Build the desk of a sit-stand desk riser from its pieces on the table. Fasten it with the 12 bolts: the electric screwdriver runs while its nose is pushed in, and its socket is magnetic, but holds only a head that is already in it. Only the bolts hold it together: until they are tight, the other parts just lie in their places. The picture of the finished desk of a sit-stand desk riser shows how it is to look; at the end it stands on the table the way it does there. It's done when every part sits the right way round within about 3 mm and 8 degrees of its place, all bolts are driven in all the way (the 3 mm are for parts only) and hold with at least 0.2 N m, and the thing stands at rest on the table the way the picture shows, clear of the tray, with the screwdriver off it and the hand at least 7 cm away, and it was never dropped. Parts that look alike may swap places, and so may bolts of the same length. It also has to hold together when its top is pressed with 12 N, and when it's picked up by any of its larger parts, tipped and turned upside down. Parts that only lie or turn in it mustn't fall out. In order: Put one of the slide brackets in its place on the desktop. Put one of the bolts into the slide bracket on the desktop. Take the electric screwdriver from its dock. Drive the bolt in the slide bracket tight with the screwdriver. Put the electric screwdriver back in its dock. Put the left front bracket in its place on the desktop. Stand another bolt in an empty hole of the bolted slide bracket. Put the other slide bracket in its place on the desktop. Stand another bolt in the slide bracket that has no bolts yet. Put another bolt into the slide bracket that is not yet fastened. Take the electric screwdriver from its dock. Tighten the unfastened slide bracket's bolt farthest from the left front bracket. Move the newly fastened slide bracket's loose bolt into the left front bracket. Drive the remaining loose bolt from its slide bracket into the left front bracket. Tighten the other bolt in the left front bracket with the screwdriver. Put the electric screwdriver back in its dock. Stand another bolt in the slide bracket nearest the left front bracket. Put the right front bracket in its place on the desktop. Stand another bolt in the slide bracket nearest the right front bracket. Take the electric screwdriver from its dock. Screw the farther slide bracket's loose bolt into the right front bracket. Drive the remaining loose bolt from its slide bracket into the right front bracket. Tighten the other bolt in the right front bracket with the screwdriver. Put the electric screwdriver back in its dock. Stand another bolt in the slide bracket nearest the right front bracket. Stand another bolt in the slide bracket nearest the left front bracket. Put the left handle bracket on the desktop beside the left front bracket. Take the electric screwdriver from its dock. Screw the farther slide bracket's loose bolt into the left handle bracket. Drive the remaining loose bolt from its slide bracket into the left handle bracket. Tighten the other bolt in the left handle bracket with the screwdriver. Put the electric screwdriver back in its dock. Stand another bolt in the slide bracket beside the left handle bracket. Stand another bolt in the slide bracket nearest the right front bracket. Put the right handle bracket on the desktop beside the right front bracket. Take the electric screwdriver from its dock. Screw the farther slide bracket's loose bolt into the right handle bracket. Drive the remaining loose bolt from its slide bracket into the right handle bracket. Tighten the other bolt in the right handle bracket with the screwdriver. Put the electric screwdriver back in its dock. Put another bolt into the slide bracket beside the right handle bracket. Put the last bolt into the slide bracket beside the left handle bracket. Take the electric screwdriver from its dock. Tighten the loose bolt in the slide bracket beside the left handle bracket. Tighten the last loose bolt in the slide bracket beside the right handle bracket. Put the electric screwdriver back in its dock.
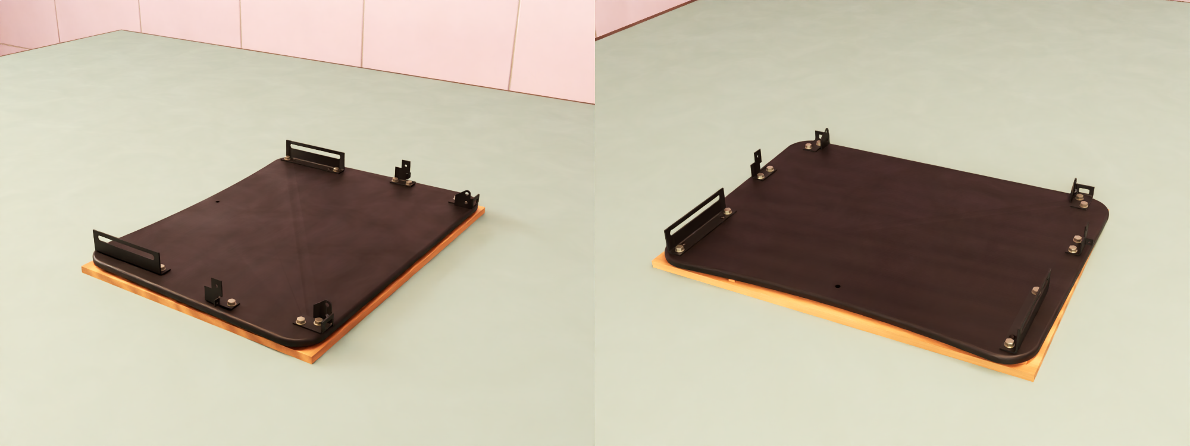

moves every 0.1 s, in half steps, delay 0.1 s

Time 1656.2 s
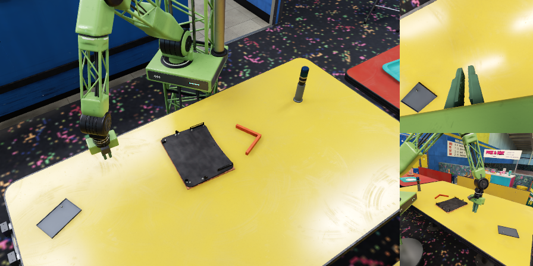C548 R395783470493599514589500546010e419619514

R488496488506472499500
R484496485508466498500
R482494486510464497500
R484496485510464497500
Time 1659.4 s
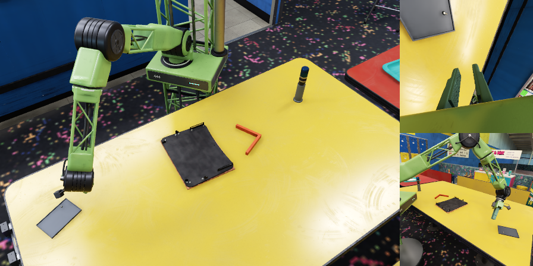C548 R367786444461577551424442529026e415652487

R483510484523472489500
R481512484523472489500
R481512484524474491500
R483514484526474490500
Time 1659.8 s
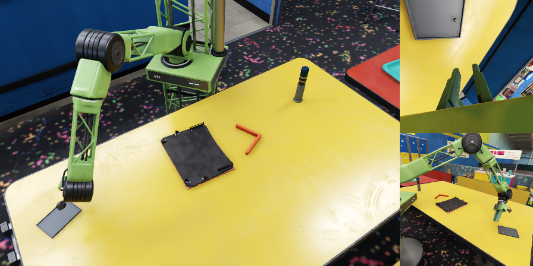C548 R363788441456571555416446502026e415659482

R482514482525474488500
R483514484525476488500
R483514484525476488500
R482516482527476487500
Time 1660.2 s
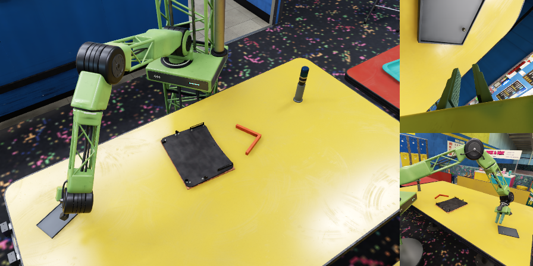C548 R359791437452564560413457476026e414668478

R482516482528476489500
R482518482528478489500
R484520481529478486500
R481522483529478486500
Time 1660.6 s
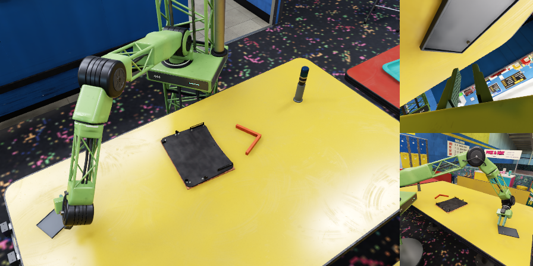C548 R355794433447556564415473454026e414678473

R481520483529480486500
R481518484527484487500
R484516485522486490500
R490514489516488492500
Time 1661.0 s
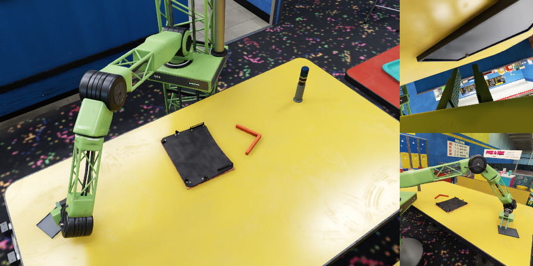C548 R351799429444549567421493439026e412690469

R494510492513492494500
R496508495507496497500
hold
hold
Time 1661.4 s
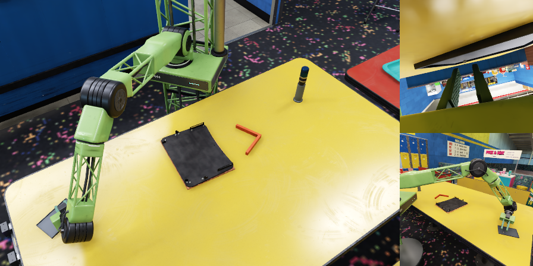C548 R350801427443546568424501435026e412696467

hold
hold
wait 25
R500500500500500500486
R498502501
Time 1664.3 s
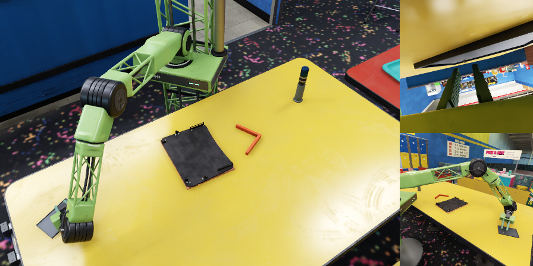C548 R350801427443546568424501435026e412695467

R496504502
R497506504500502500500
R497506504
R497506504
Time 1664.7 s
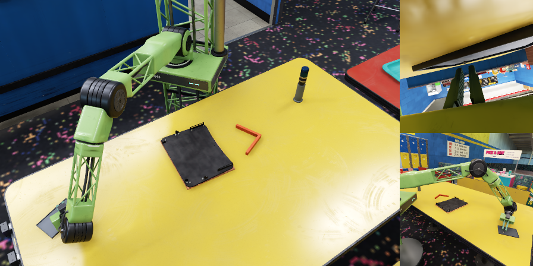C548 R349802428443546568423501436012e411696467

R498506505
R498506505
R497506504
R498506501
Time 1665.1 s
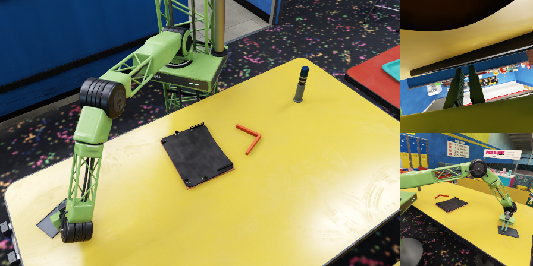C548 R349803429443546568423501436012e411697467

R498506501
R498504501
R498504501
R498504501
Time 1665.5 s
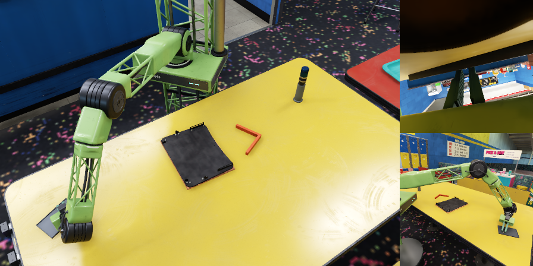C548 R348804429443546568423501436012e410697467

R498504501
R498504501
R500500500
hold
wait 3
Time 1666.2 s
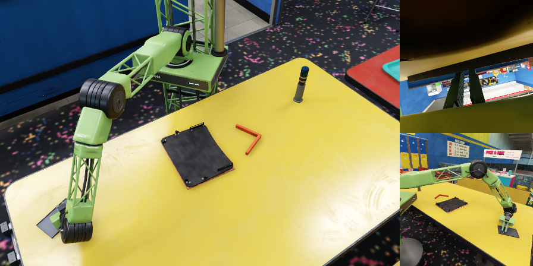C548 R348804429443546568423501436012e410698467

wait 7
R498500501
hold
R498500501500500500488
hold
hold
hold
